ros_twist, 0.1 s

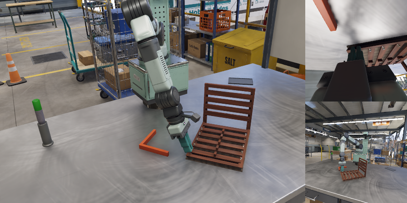R 476 -143 32, 28 22 -94, -61 79 0, 6. Camera 1164 -625 656, -80 40 -44, 47 88 -6

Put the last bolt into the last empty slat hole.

twist: {linear: {x: 0.000, y: 0.000, z: 0.000}, angular: {x: 0.00, y: 0.00, z: 0.00}}
gripper: {position: 0.004}
